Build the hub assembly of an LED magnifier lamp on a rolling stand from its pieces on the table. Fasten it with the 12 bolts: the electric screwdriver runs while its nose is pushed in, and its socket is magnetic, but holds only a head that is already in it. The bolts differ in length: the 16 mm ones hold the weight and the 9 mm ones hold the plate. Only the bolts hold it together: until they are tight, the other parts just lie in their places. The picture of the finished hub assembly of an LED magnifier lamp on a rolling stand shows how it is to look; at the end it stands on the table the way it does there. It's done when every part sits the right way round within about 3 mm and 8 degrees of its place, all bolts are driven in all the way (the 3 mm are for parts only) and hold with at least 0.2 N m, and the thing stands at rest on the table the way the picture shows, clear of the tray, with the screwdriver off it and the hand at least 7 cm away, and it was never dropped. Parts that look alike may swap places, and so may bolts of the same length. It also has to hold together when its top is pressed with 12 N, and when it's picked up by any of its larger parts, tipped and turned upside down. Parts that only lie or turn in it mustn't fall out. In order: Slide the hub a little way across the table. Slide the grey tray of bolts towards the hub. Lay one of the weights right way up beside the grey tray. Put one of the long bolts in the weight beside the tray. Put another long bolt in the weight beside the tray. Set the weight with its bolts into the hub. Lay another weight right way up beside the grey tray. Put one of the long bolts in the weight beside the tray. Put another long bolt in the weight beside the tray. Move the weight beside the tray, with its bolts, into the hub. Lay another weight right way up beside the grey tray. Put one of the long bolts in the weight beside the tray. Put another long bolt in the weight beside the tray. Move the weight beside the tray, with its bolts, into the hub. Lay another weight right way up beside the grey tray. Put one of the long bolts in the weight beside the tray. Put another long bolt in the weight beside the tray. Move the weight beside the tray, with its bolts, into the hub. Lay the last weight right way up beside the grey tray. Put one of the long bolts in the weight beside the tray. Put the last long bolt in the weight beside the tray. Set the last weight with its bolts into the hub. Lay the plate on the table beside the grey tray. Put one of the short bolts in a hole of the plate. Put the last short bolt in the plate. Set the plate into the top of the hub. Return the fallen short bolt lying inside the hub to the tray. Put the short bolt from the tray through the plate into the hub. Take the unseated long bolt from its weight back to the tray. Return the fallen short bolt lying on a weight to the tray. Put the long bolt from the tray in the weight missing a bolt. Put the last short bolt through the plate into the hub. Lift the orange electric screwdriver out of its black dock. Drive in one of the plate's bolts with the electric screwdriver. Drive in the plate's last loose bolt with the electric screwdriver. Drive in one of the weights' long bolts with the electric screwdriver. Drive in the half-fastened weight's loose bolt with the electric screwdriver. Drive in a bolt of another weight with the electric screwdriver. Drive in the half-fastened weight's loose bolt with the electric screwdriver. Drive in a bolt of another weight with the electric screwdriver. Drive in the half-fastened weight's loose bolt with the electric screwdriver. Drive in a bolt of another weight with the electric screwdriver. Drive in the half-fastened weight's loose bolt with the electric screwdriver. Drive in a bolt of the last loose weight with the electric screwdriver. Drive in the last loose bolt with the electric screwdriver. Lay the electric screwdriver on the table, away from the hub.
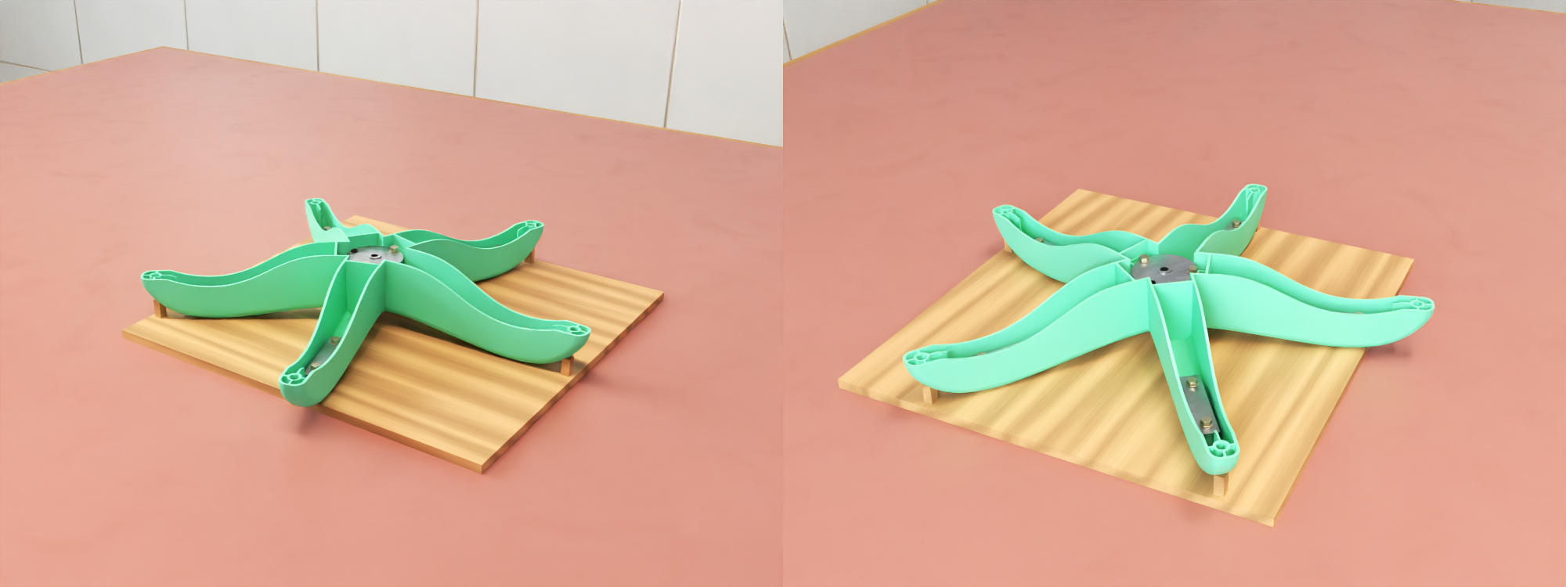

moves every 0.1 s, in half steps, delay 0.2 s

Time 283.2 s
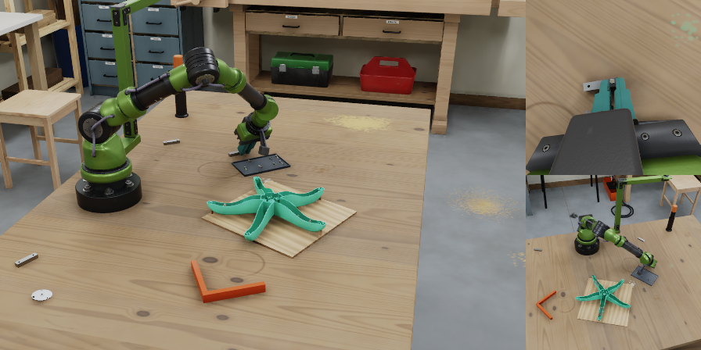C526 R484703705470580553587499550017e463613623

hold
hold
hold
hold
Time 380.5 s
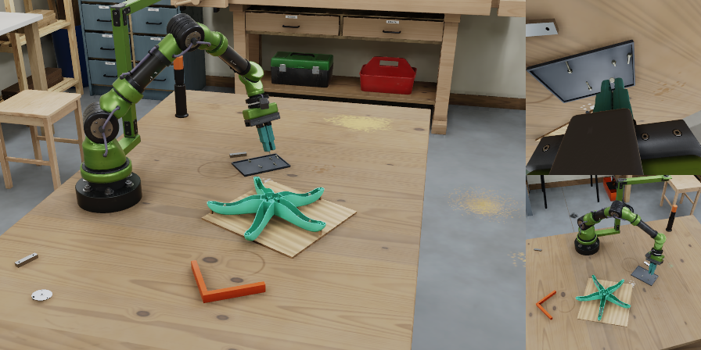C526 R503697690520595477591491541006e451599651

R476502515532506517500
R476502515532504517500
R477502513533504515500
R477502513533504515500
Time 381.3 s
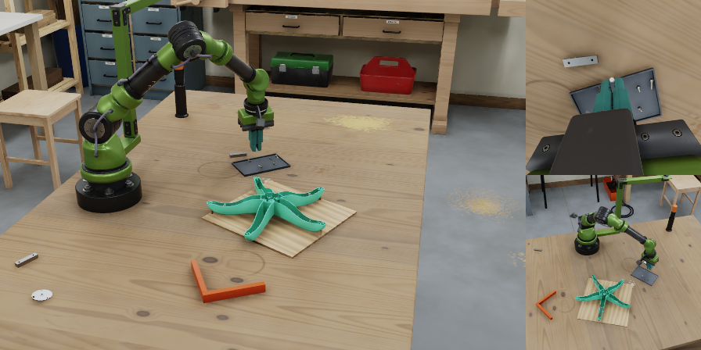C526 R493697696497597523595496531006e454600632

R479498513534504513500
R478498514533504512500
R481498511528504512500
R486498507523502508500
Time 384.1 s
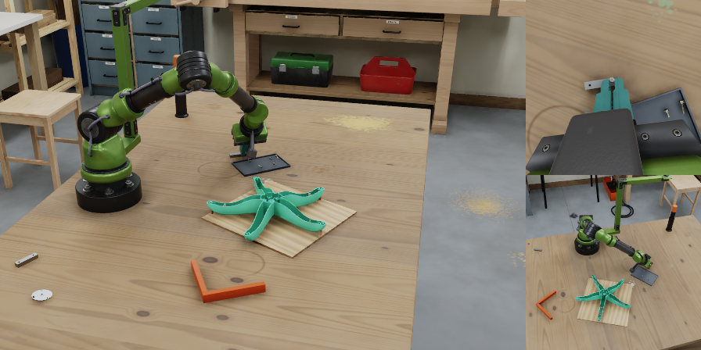C526 R485702701485580559597500525006e459612612

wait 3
R500502500
R500504500
R500504500
R500502500502500501514
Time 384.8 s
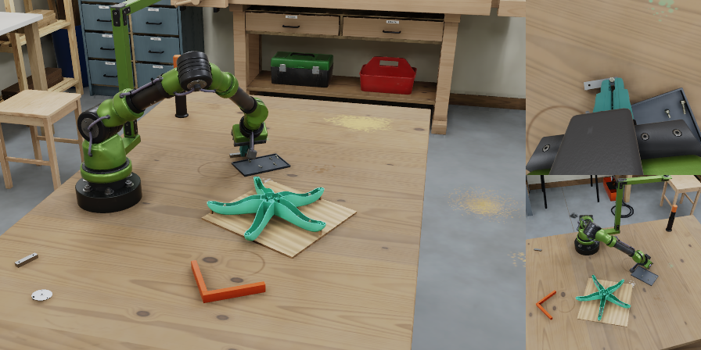C526 R485703701485580559597499525006e459613613

R500500500502500501507
R500500500500500500500
hold
R500500500
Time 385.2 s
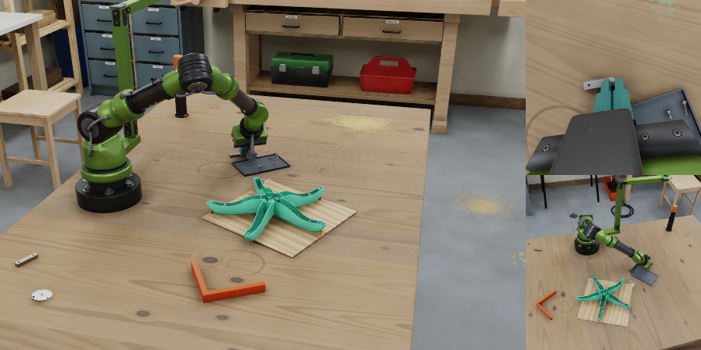C526 R485703701485579559597500525007e460613612

hold
hold
hold
hold
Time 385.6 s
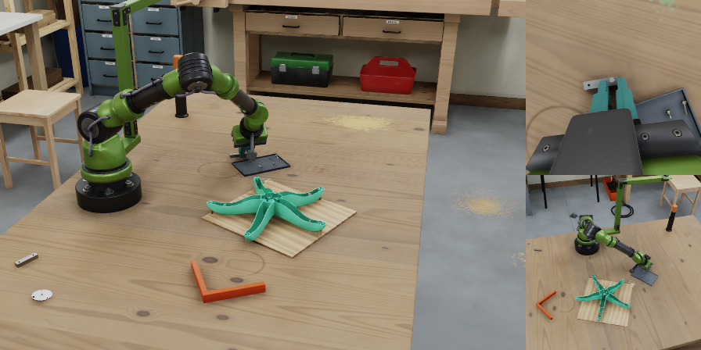C526 R485703701485579559597500525013e460613612

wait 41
R500494500
R500474500
R503458499496500499519
R509464497483498496500
R516476498474498492500
R520490499468500491500
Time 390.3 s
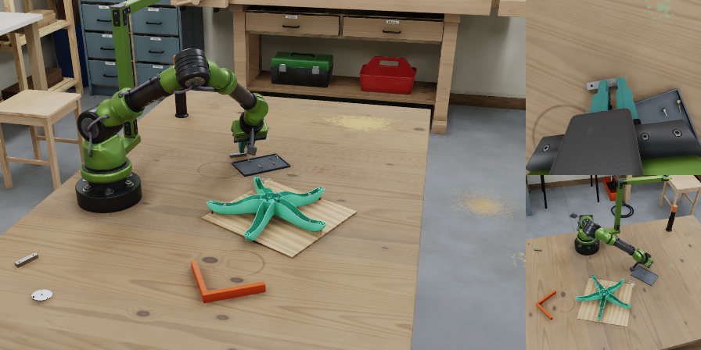C526 R485698700485580558597500525013e457610613

R522500496465500491500
R522504496465500491500
R521504494465500491500
R521502494465498491500
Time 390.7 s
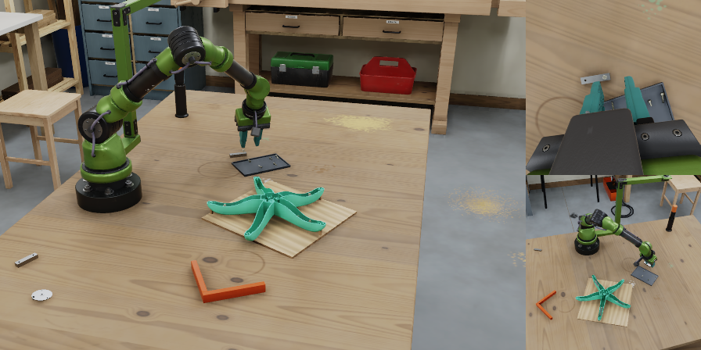C526 R490695700491593535596500526032e453599630

R523500494465498491500
R523500494465500491500
R522500496466500489500
R521500494465498488500
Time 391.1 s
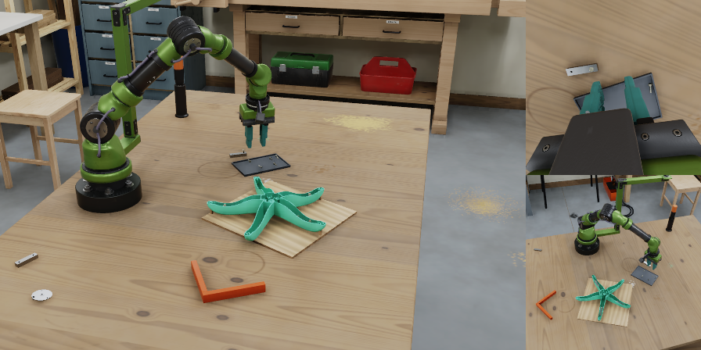C526 R494696699496599513596500527032e453598641

R521500494463498490500
R522498496465500491500
R522498496466500489500
R521498494466498489500
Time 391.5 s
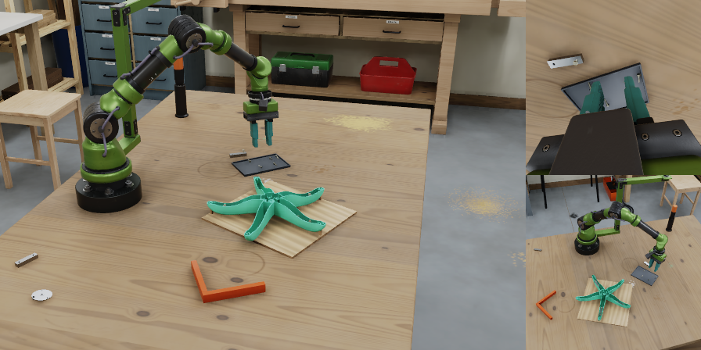C526 R499696697504599486596500528032e452601654

R521496494465498491500
R522496496465500491500
R521496497466500489500
R521496497466498489500
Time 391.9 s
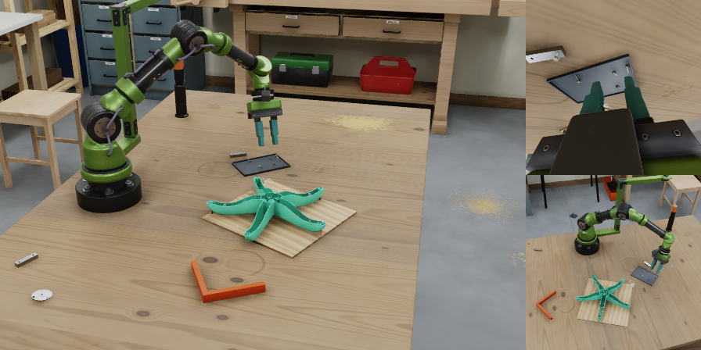C526 R504695696511591461596501528032e451607667

R521496497468498491500
R517496497474500492500
R511496498480500494500
hold
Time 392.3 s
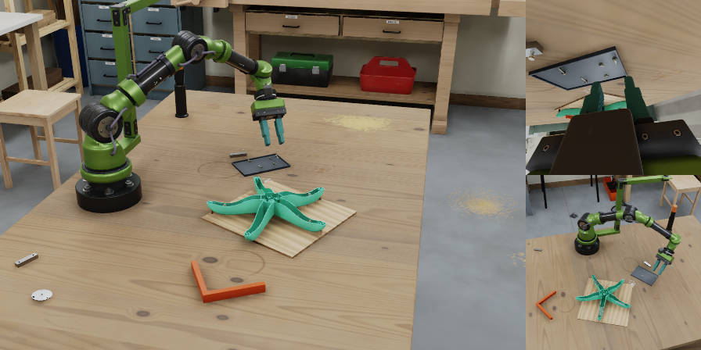C526 R509694695518577439596501529032e450616679

hold
hold
hold
Re489500512
hold
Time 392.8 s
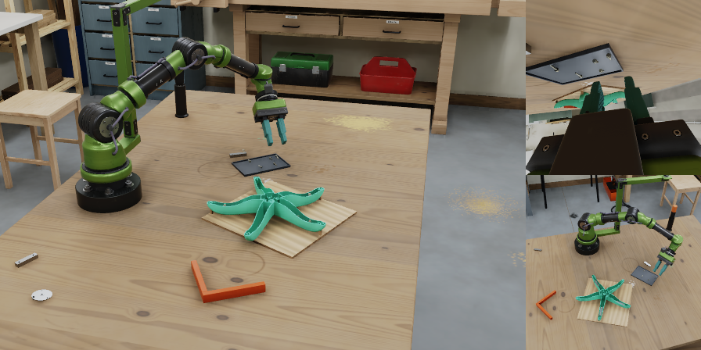C526 R510693695520571433596500529032e450620682

hold
hold
hold
hold
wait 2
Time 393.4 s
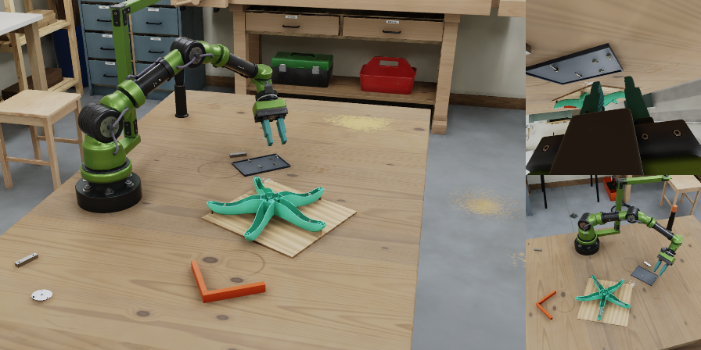C526 R510693695520571433596500529032e448620684

R500500500498500499500
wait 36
R500500500500500500478
R500504500501498498500
R499510497503496492500
R499516497504496491500
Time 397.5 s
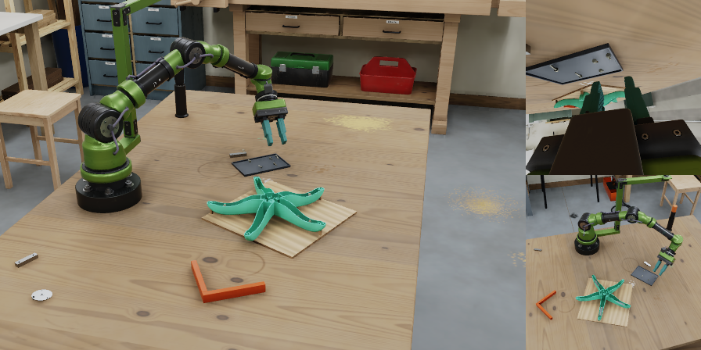C526 R510693695520571432596500529032e448620684

R500518500502498489500
R500516500503500488500
R497516501505500489500
R498514499504500491500
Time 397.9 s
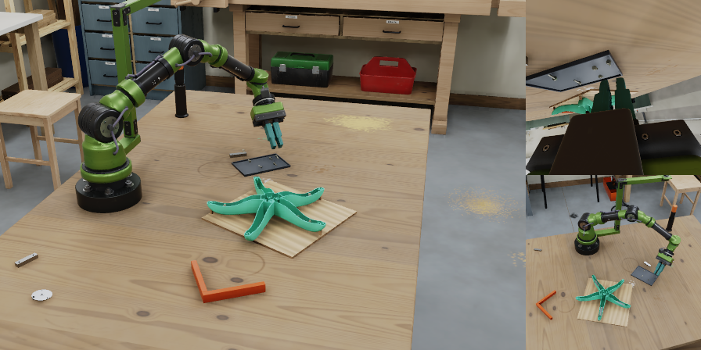C526 R510696695526570434595493531010e448619683

R500514500502500489500
R500512500503500492500
R500512500
R500510500
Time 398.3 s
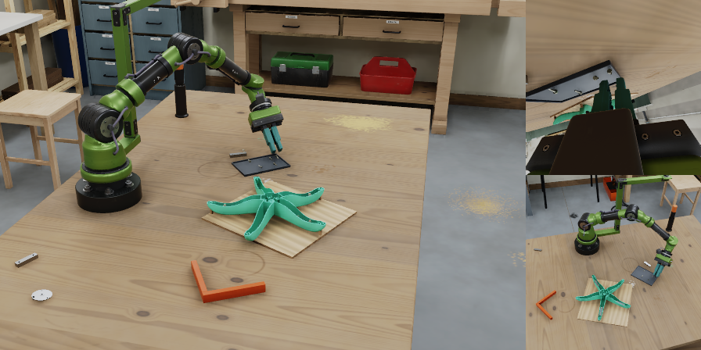C526 R510700695533570436594484530010e447617683

R499508502
R500506500
R500504500
R500504500
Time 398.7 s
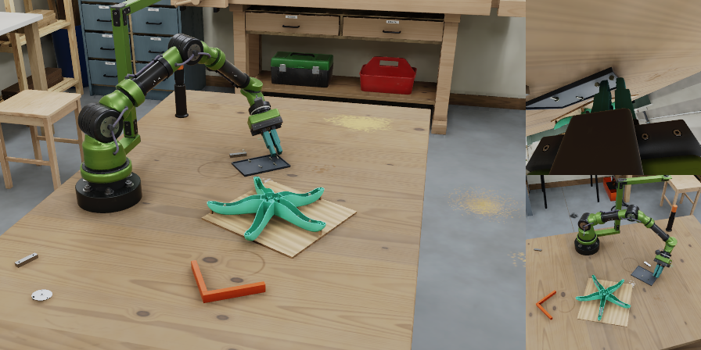C526 R510702695533570436594483530010e447618684

R500504500500500500490
hold
R498504499
hold
hold
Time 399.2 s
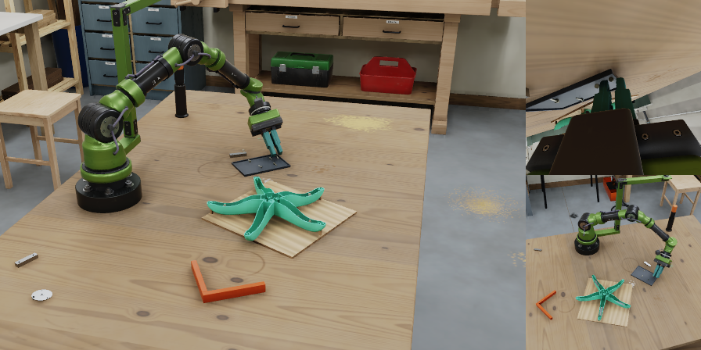C526 R510702695533570437594482530006e447618684

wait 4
Re481502521
hold
hold
hold
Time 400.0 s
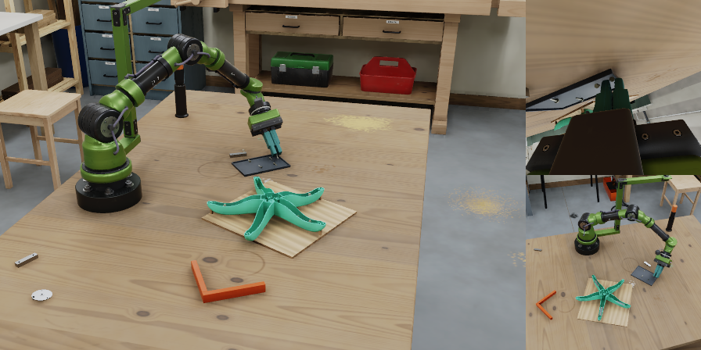C526 R510702695533570437594483530006e445618685

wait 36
R498500499
R499496497
R504494491499500504500
R507496483497500508500
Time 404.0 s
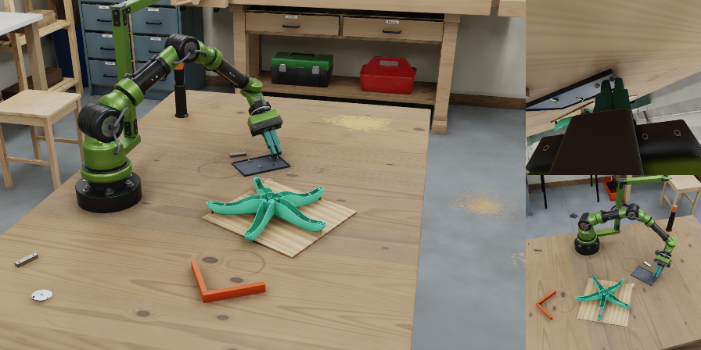C526 R510702695533570437594483530006e444618686

R506500480496500509500
R503500478495500511500
R499500480496500514500
R493500481494500516500
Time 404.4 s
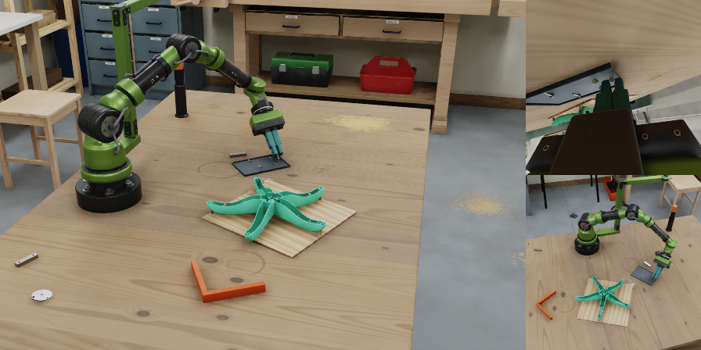C526 R511701691529570435595489531006e446618684

R493502486497500512500
R497504491497500508500
hold
R500500500500500500515
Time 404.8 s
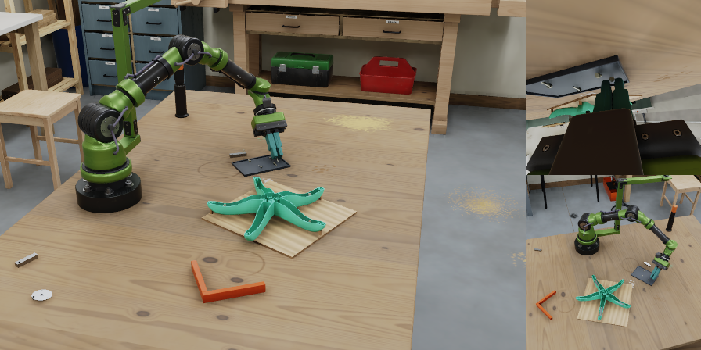C526 R510702688523571433595499531006e448618683

R500500500500500500506
hold
hold
hold
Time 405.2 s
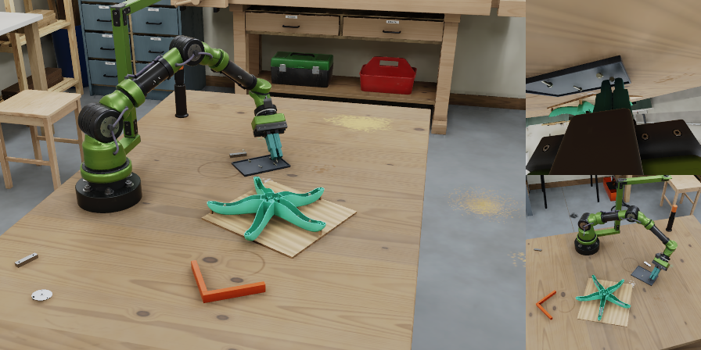C526 R510702687521571433595501531009e448619683

hold
hold
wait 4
Re491500511
R500500500500500500520
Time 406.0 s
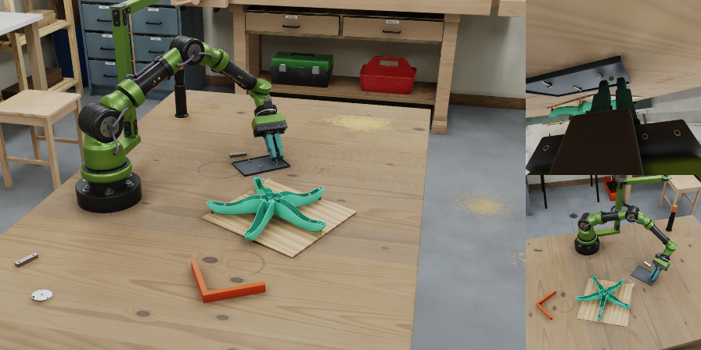C526 R510702687522571433595501531012e448619683

R499488502
R500472500
R500462500
R500462500
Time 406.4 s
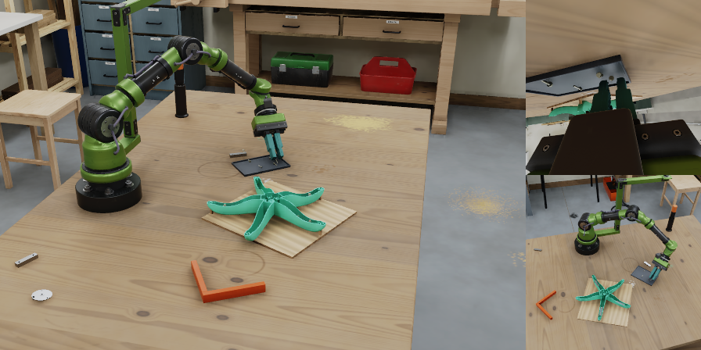C526 R510701687522571433595501531014e446618685

R500472500
hold
hold
hold
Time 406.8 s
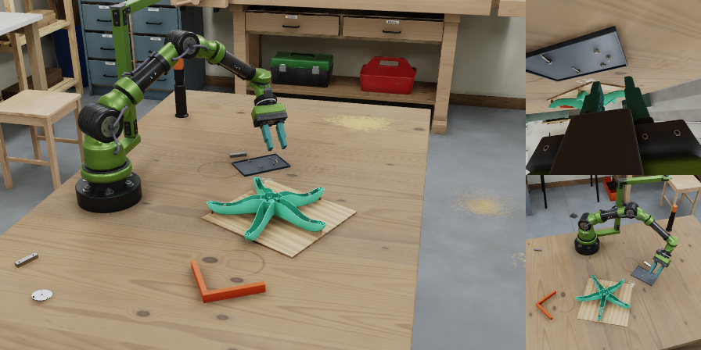C526 R510693687522571433595500531032e445614683

hold
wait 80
R500502500500506500478
R498510499500516500500
R498516499500518500500
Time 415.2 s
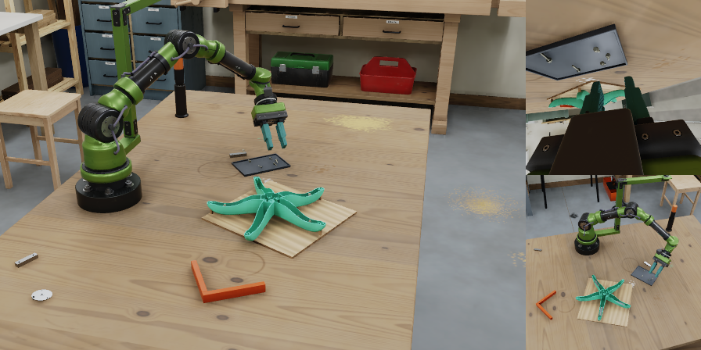C526 R510693687520571432596501529032e445615684

R498518499
R500516500
R500516500
R500516500
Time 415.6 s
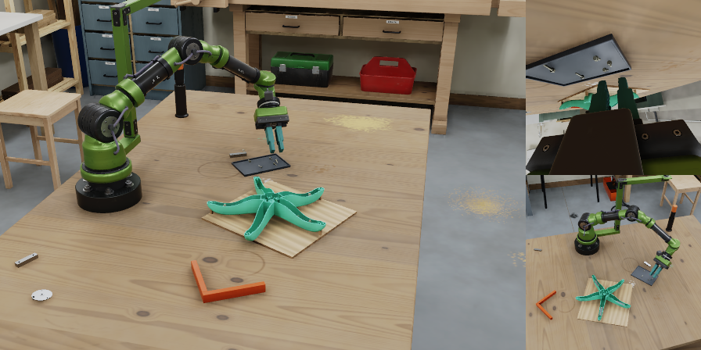C526 R510697687515571431598501522010e447619685

R500514500
R500512500
R500512500
R500510500
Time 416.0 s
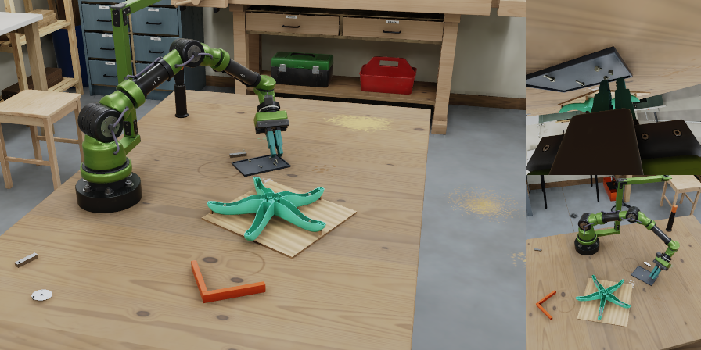C526 R510700687515571431598500522010e448621685

R500508500
R500508500
R500508500
R500506500
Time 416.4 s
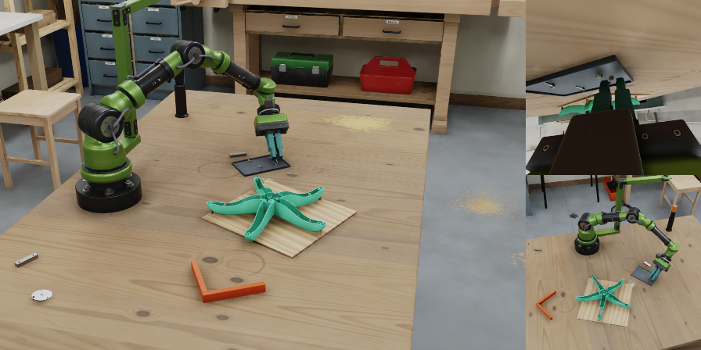C526 R510702687515571431598501522010e448622685

hold
R500502500500500500490
hold
hold
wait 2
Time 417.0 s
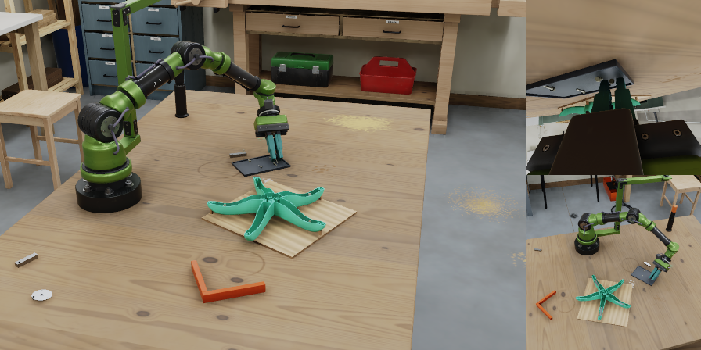C526 R510703687515571431598500522010e448623685

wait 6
Re494500506
hold
hold
hold
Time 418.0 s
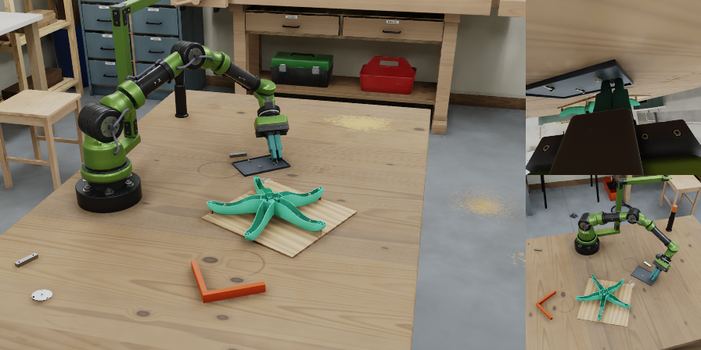C526 R510703687515571431598500522006e448623686

R498492499
R497470501502500501500
R496456502509500501500
R485466504519500503500
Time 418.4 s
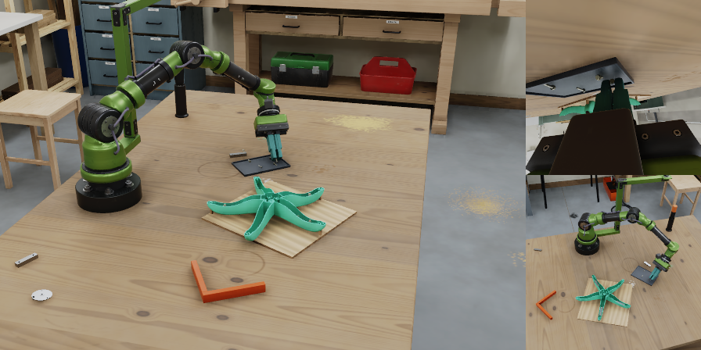C526 R510700687515571431598500522006e447621686

R477482506527500506500
R473496508533500508500
R472504510535500509500
R472506510535498509500
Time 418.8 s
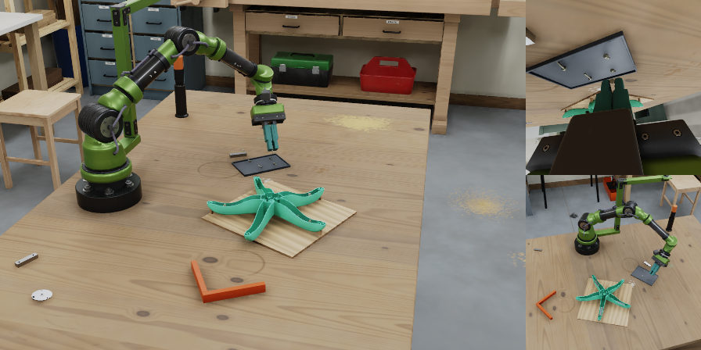C526 R506695688513581443598500522006e445611680

R472506510536498507500
R472506510536500507500
R472504510535500509500
R471502512535498509500
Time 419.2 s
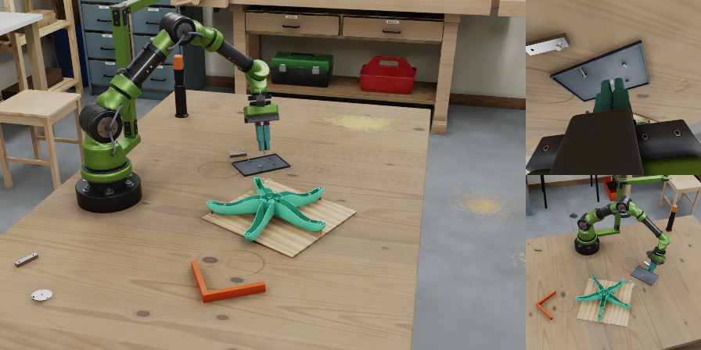C526 R500697691508594467597500523006e444601670

R471502512535498509500
R472502510535500509500
R472502510535500509500
R471502512535498509500
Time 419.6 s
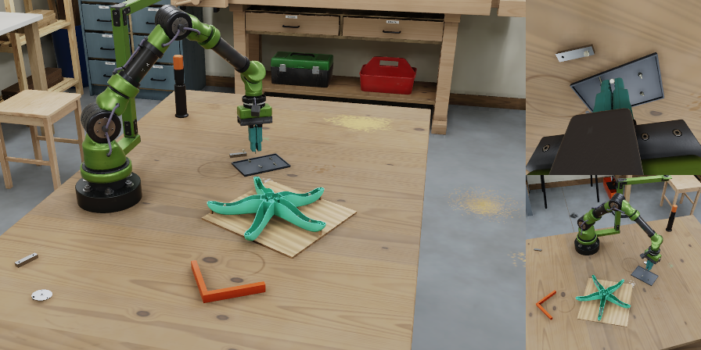C526 R492697693501600497597500524006e443593656

R471500512535498509500
R472500510535500509500
R472500510535498509500
R472498510535498509500
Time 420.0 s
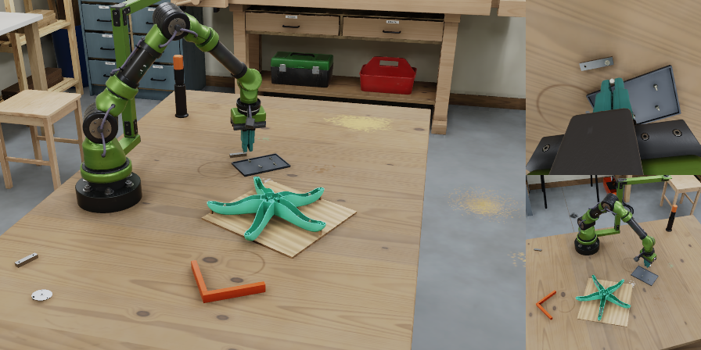C526 R487698695495598520597500524006e443591647

R472498510535500509500
R472498510535500509500
R476498508530498508500
R481496507524498507500
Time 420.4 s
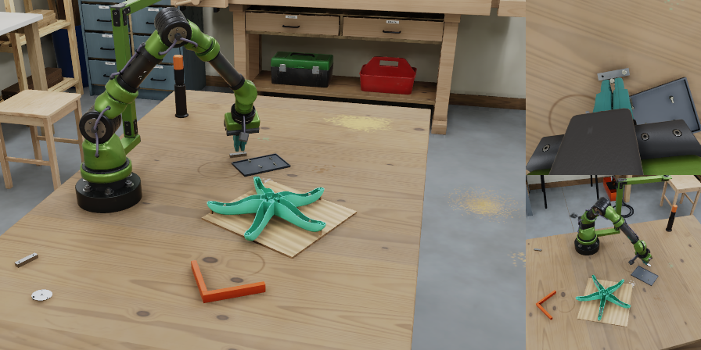C526 R480697698488587548597500525006e447593631

R485498504517500504500
R492500502509500501500
hold
hold
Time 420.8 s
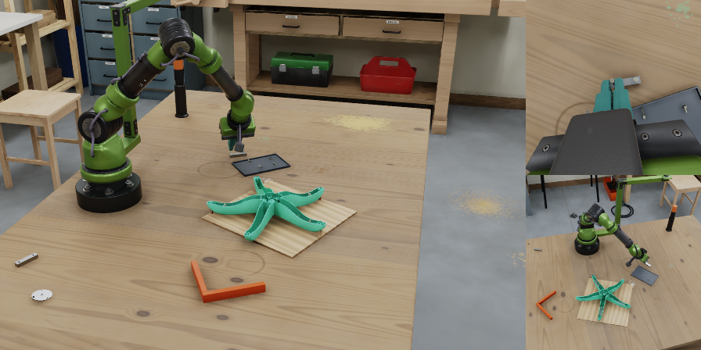C526 R476697699485580558597500525006e449596623

hold
Re507512483
hold
hold
hold
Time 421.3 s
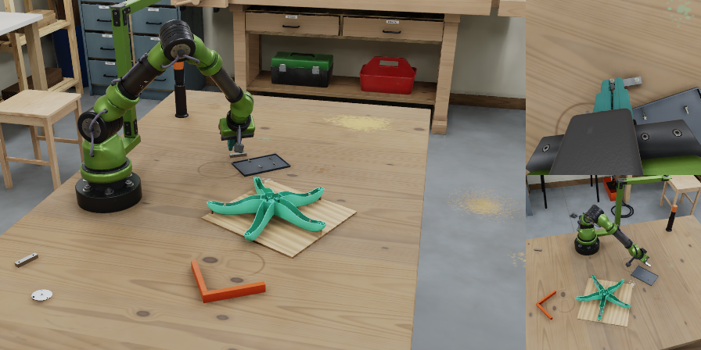C526 R476697699485579559597499526006e450597620

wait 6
R501506498
R503520499
R502526501
R500520500
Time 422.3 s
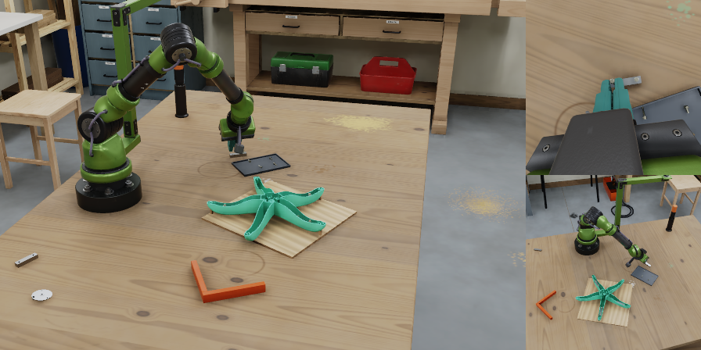C526 R477699699485579559597499526006e451599620

R500512500
R500510500
R500506500
hold
